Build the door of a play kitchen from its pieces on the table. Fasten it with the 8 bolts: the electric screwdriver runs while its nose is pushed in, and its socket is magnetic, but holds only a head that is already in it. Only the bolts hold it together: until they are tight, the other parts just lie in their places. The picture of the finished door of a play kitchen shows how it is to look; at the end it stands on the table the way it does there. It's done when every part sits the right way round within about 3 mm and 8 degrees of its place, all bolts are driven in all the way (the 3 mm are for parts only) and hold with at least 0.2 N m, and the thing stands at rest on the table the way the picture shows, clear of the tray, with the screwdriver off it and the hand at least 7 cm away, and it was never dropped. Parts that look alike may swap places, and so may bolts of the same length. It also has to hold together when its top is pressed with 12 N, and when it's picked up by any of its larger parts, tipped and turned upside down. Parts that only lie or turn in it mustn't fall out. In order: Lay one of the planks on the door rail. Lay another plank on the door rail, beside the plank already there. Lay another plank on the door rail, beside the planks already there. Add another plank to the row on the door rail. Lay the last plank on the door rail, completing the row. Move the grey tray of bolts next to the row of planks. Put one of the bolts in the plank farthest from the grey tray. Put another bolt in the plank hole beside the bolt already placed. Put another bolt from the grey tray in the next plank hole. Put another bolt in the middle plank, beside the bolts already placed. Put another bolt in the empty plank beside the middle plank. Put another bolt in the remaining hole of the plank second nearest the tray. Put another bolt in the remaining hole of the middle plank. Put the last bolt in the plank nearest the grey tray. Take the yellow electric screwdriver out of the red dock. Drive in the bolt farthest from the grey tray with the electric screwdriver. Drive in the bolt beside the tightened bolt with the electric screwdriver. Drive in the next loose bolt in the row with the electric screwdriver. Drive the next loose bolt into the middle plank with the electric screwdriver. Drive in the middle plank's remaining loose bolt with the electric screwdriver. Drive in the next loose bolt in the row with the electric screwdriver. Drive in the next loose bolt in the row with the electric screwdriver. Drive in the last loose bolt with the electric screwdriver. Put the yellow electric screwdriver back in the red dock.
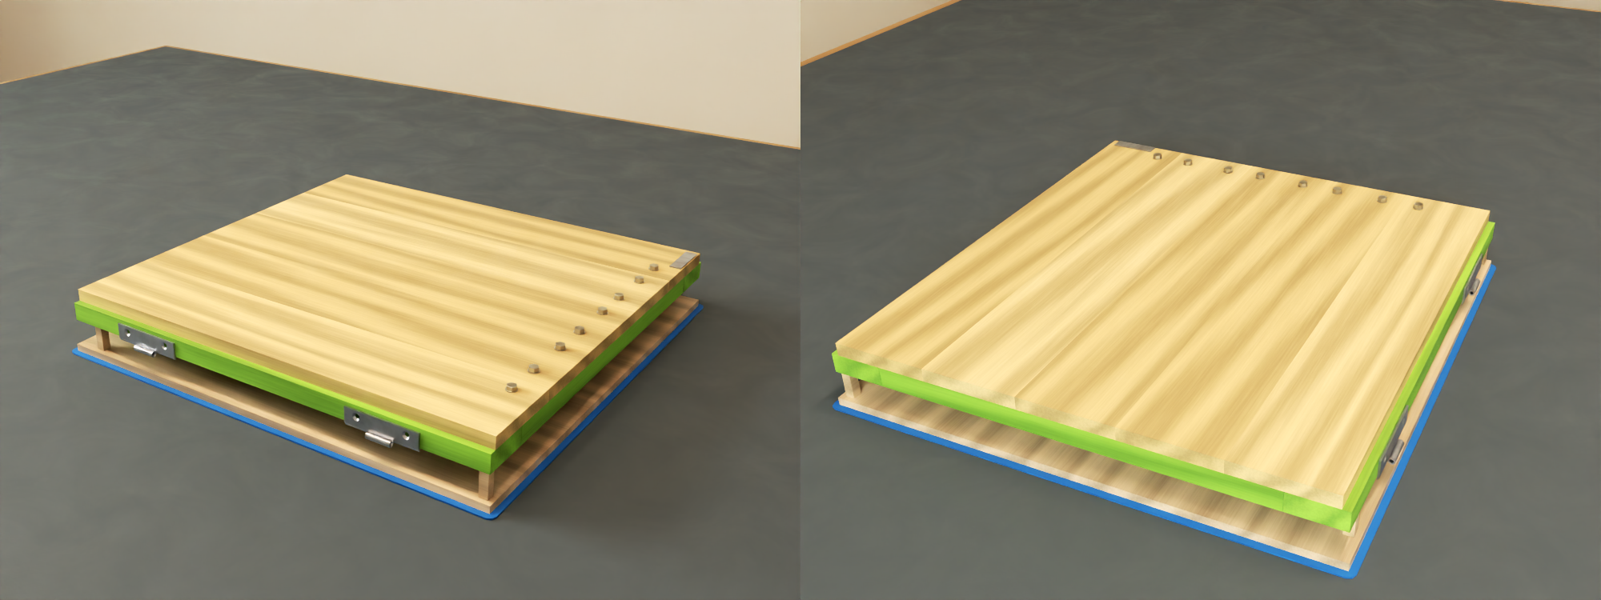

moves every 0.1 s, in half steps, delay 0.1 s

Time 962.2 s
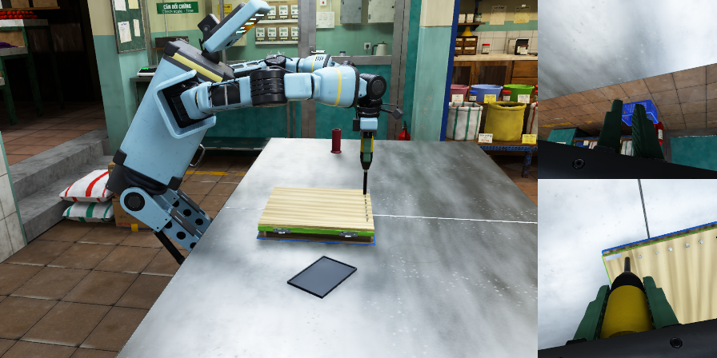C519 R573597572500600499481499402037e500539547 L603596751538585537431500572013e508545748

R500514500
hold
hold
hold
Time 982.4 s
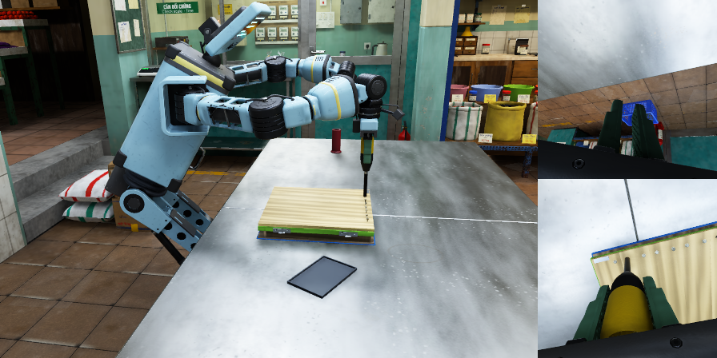C519 R572597566500600499481499402037e500558544 L603596751538585537431500572013e508546749

hold
hold
R500514500
hold
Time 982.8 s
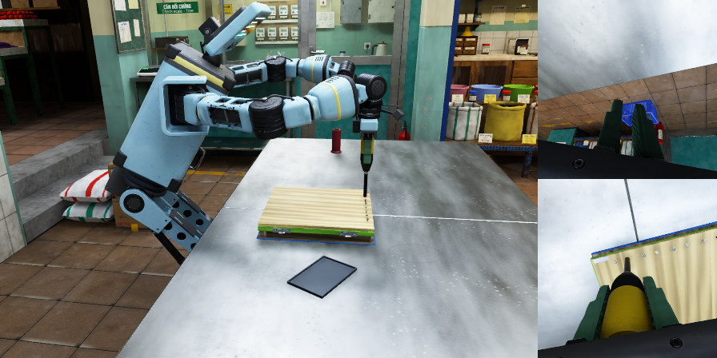C519 R572597566500600499481499402037e500558544 L603596751538585537431500572013e508546749

hold
hold
hold
R500514500
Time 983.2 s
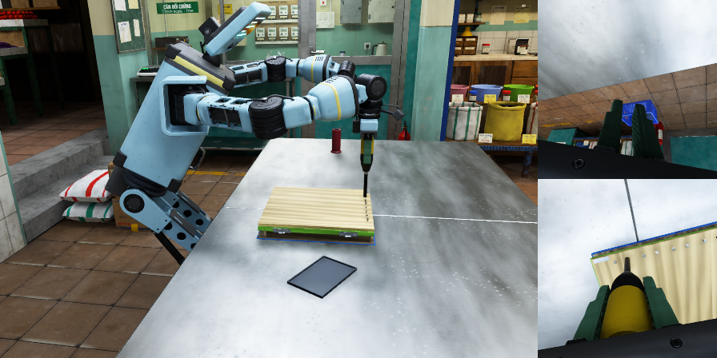C519 R572597566500600499481499402037e500558544 L603596751538585537431500572013e508546749

hold
hold
hold
R500514500
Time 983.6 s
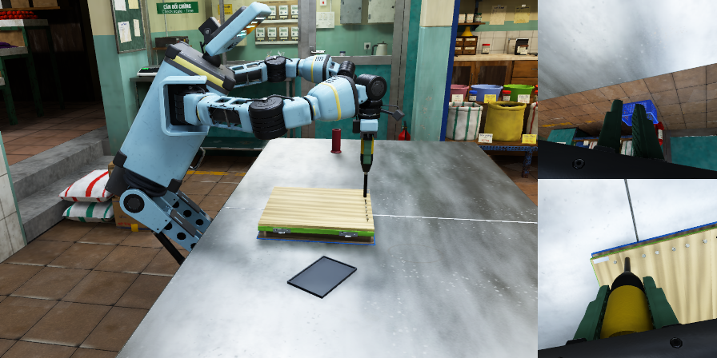C519 R572597566500600499481499402037e500558544 L603596751538585537431500572013e508546749

hold
hold
hold
R500514500
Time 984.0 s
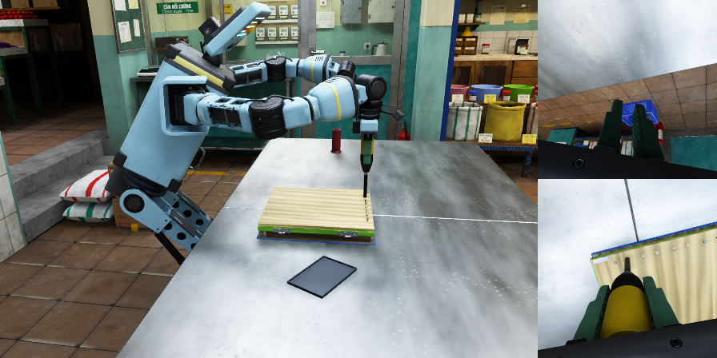C519 R572597566500600499481499402037e500558544 L603596751538585537431500572013e508546749

hold
hold
hold
R500514500
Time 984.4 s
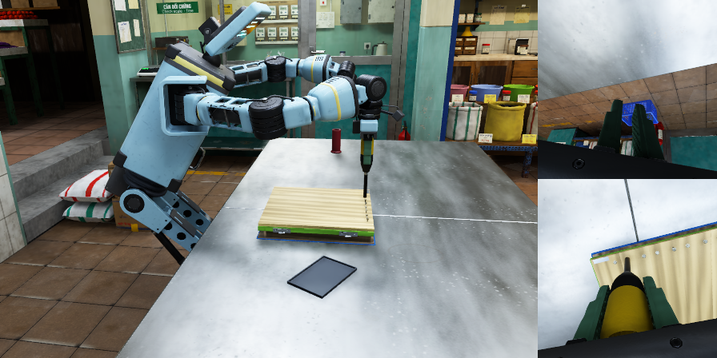C519 R572597566500600499481499402037e500558544 L603596751538585537431500572013e508546749

hold
hold
hold
hold
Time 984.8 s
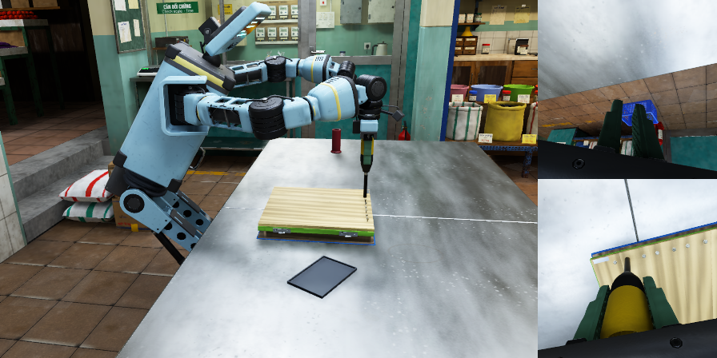C519 R572597566500600499482499402037e500558544 L603596751538585537431500572013e508546749

hold
hold
hold
hold
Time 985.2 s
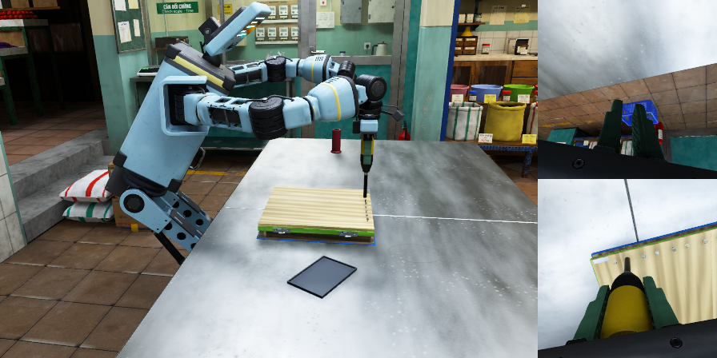C519 R572597566500600499481499402037e500558544 L603596751538585537431500572013e508546749

hold
hold
hold
Re508564514
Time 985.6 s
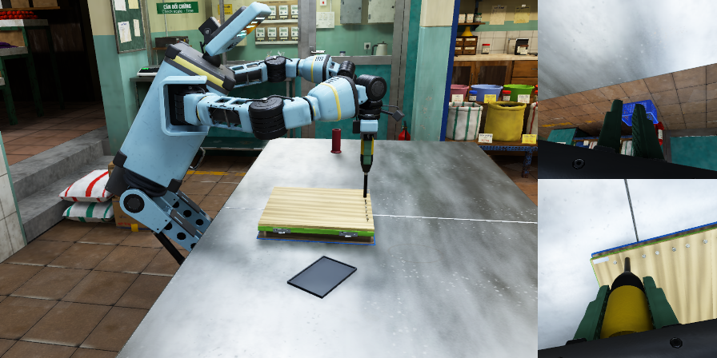C519 R572597566500600499481499402037e500558544 L603596751538585537431500572013e508546749

hold
R500516497
hold
hold
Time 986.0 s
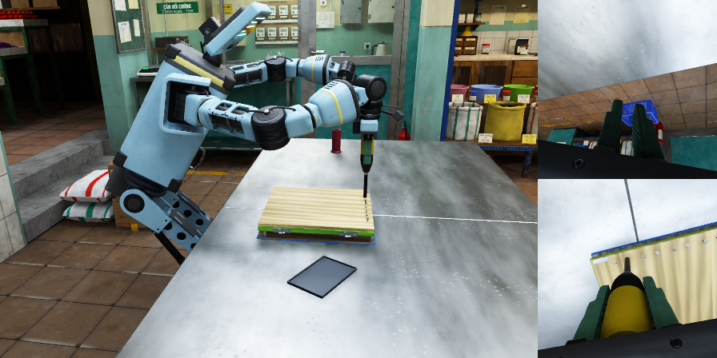C519 R572597566500600499482499402037e501565546 L603596751538585537431500572013e508546749

hold
hold
hold
hold
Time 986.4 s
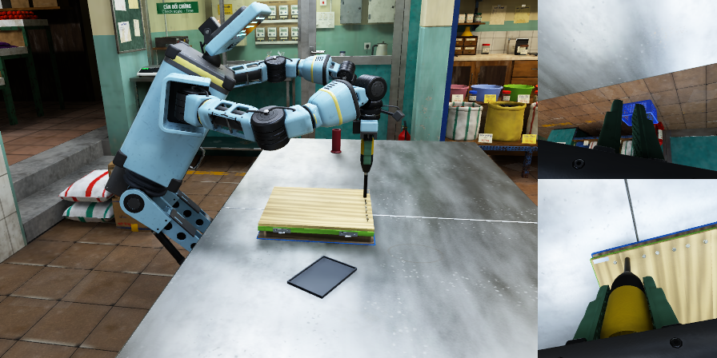C519 R572597566500600500482500402037e501565546 L603596751538585537431500572013e508546749

hold
hold
hold
hold
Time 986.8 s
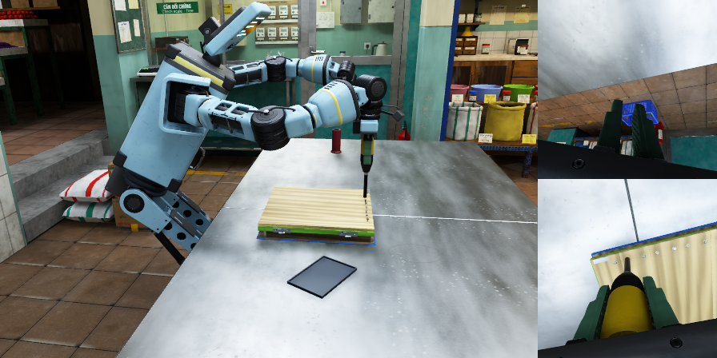C519 R572597566500600500482500402037e501565546 L603596751538585537431500572013e508546749

hold
hold
hold
hold
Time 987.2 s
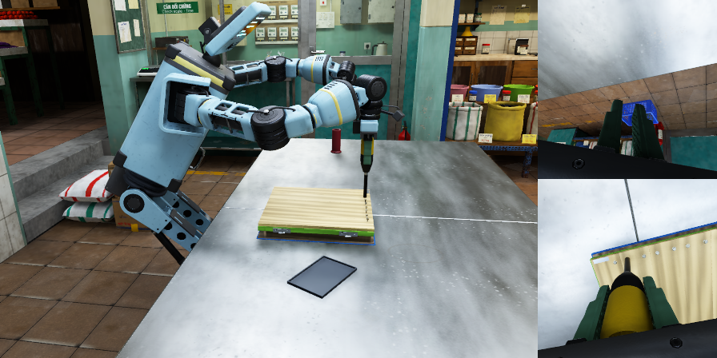C519 R572597566500600500482500402037e501565546 L603596751538585537431500572013e508546749

hold
hold
hold
hold
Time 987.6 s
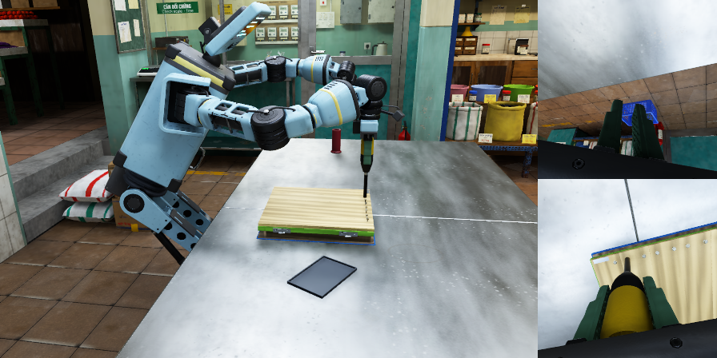C519 R572597566500600500482500402037e501565546 L603596751538585537431500572013e508546749

hold
hold
hold
hold
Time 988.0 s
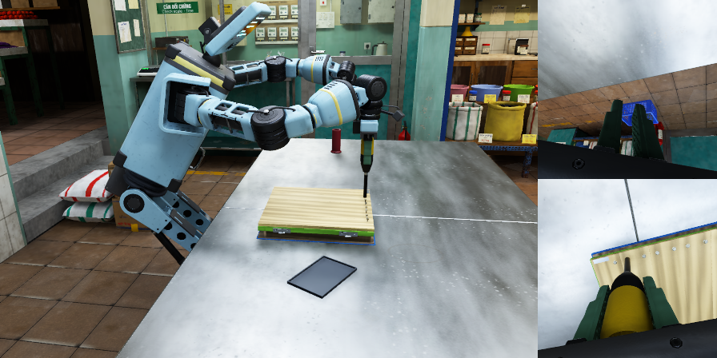C519 R572597566500600500482500402037e501565546 L603596751538585537431500572013e508546749

hold
hold
hold
hold
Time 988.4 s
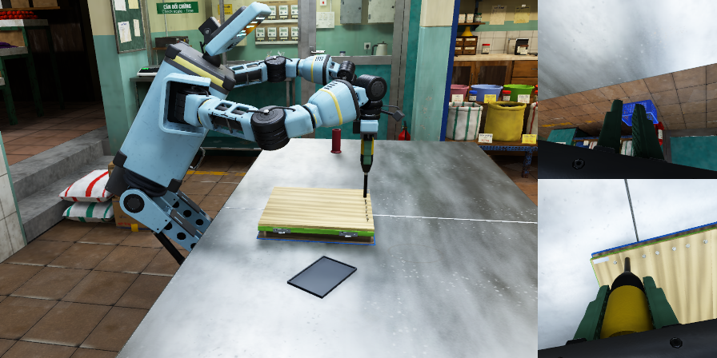C519 R572597566500600500482500402037e501565546 L603596751538585537431500572013e508546749

hold
hold
hold
hold
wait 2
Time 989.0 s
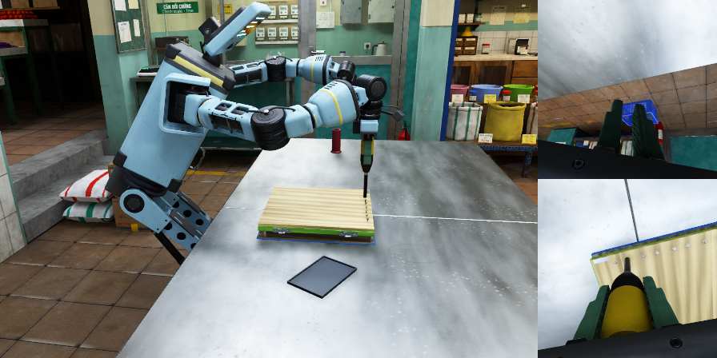C519 R572597566500600500482500402037e501565546 L603596751538585537431500572013e508546749

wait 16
R500510500
R500504500e498494497
R500492500e499482496
R499482498e499474496
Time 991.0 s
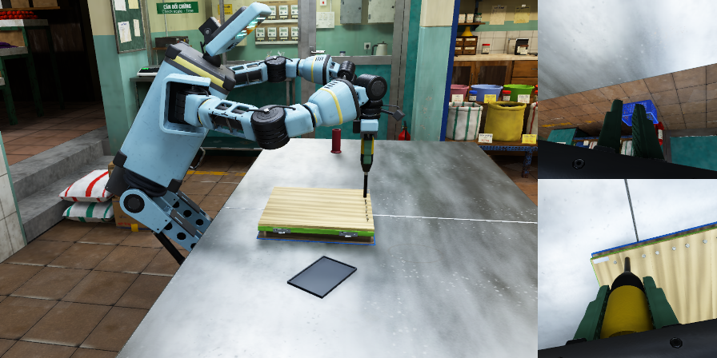C519 R572597566500600500482500402037e501564545 L603596751538585537431500572013e508546749

R498476491
R494470482e494476492
R491484472
R493494460
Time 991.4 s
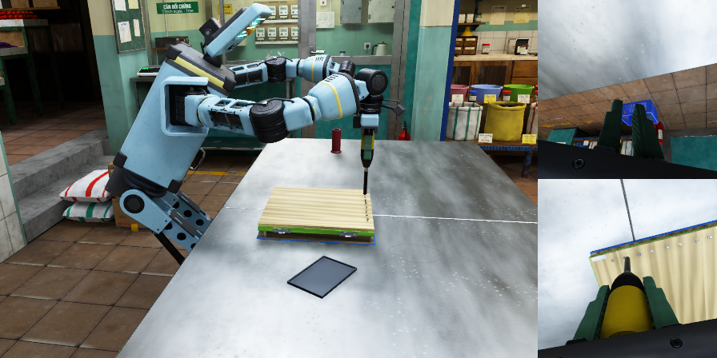C519 R571593563500600500482500402037e500560544 L603596751537585537431500572013e508546749

R494500469
R498504484
R499504496
hold
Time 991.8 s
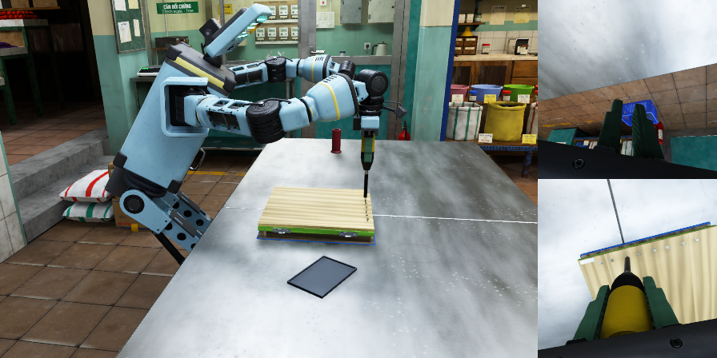C519 R570593557500600500481500402037e498559542 L603596751538585537431500572013e508546749

hold
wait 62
R500500500
R503504500
R503510500
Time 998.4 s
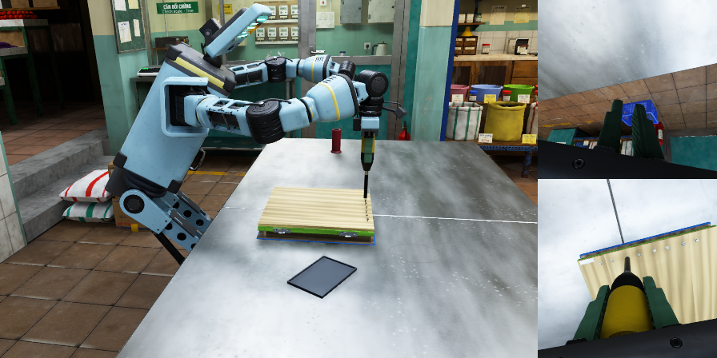C519 R570593557500600500481500402037e498559542 L603596751537585537431500572013e508547749

R501512502
R500512500
R500514500
hold
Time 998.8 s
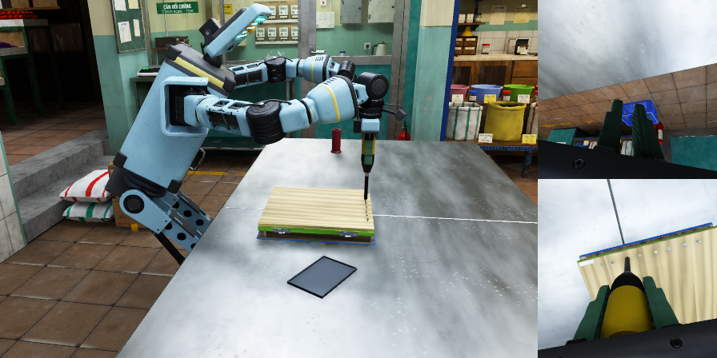C519 R570595557500600500481500402037e498560542 L603596751538585537431500572013e508546749

R500512500
hold
hold
R499514498
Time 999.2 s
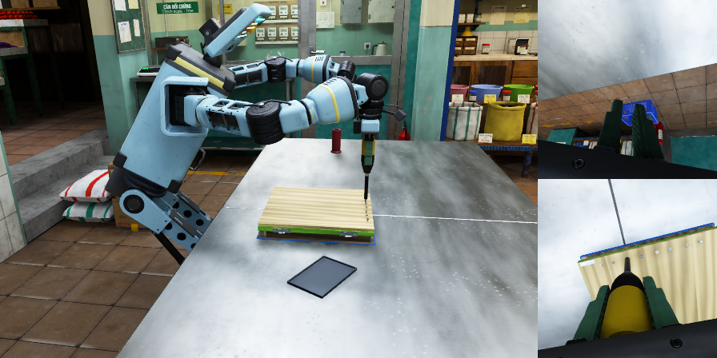C519 R571595558501600500481500402037e498560542 L603596751538585537431500572013e508547749

hold
hold
hold
hold
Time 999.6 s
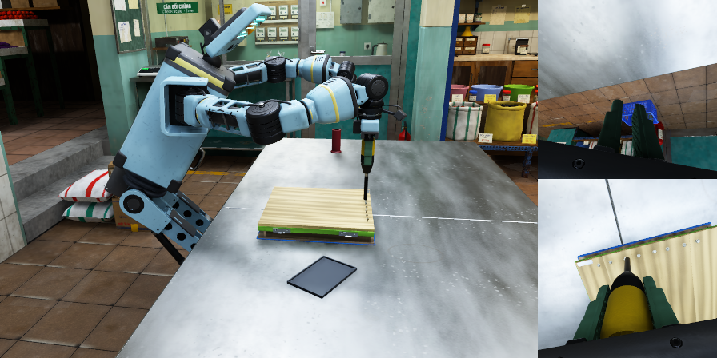C519 R570595557499600499481499402037e498560542 L603596751538585537431500572013e508547749

hold
hold
hold
hold
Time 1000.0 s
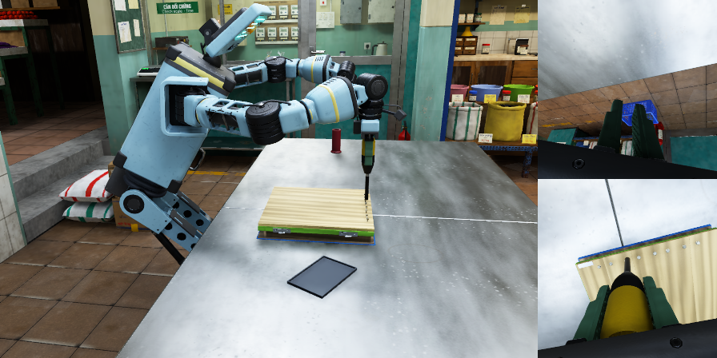C519 R571595557500600498481499402037e498560542 L603596751538585537431500572013e508547749

hold
R502514499
hold
R498516501
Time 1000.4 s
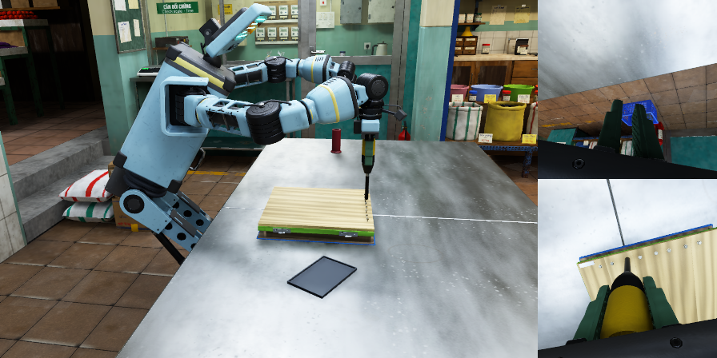C519 R571595557501600499481499402037e498560542 L603596751538585537431500572013e508547749

hold
R503514500
hold
hold
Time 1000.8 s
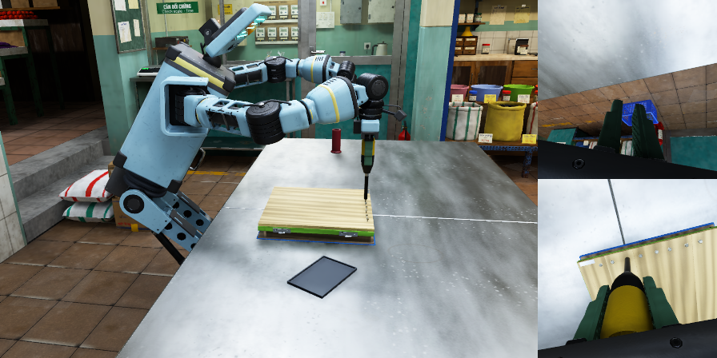C519 R571595558500600500482500402037e498560542 L603596751538585537431500572013e508547749

hold
hold
hold
hold
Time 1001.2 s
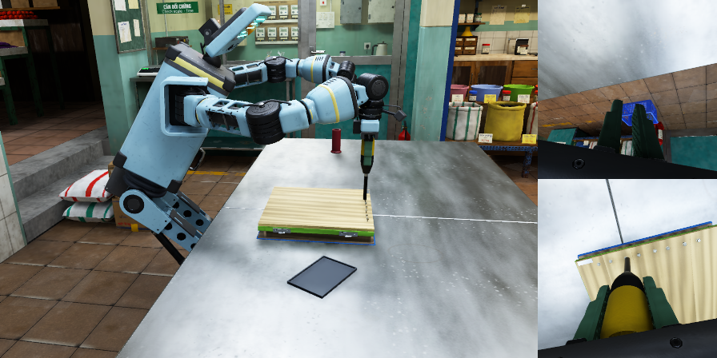C519 R570595558499600500482500402037e498560542 L603596751538585537431500572013e508547749

hold
R502512499
hold
R500512500
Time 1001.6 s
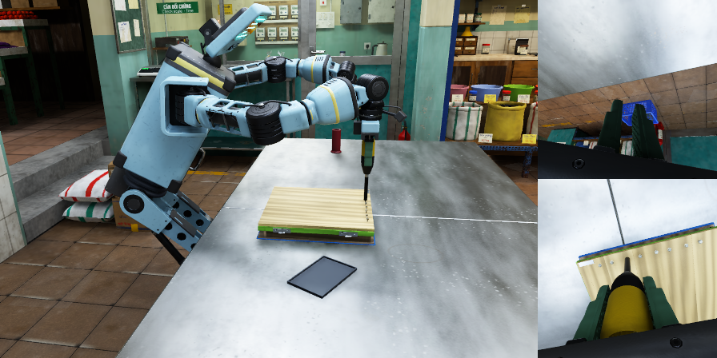C519 R570596558500600500481500402037e498561542 L603596751538585537431500572013e508547749

R500514500
hold
hold
hold
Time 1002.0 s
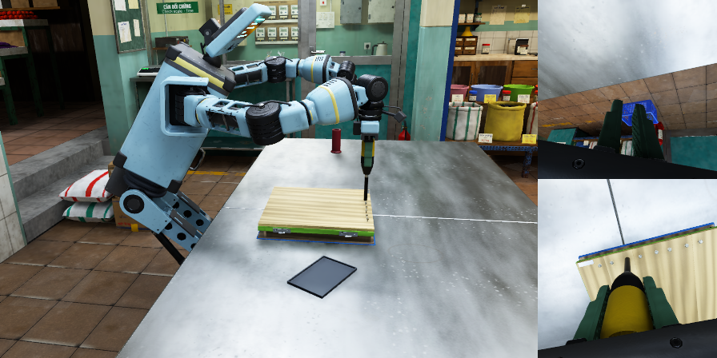C519 R570596558500600500481500402037e498561542 L603596751538585537431500572013e508547749

R502514499
hold
hold
hold
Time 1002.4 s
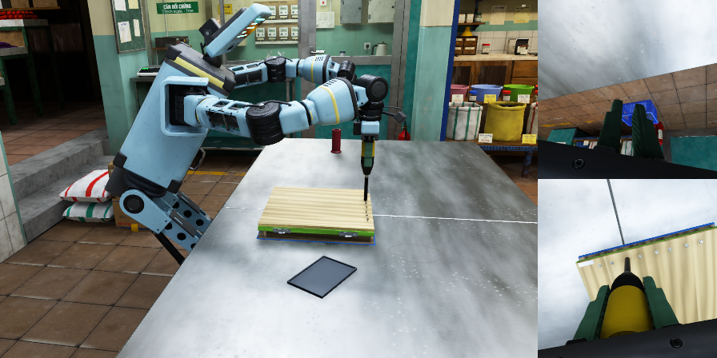C519 R570597558500600500481500402037e498561542 L603596751538585537431500572013e508547749

R502514499
hold
hold
R502514499
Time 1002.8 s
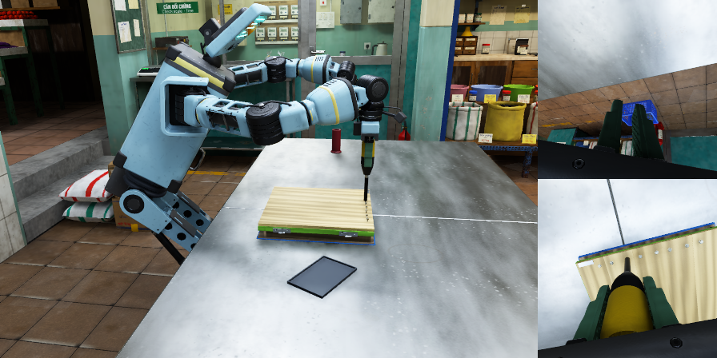C519 R570597558500600500481500402037e498561542 L603596751538585537431500572013e508547749

hold
hold
R500514500
hold
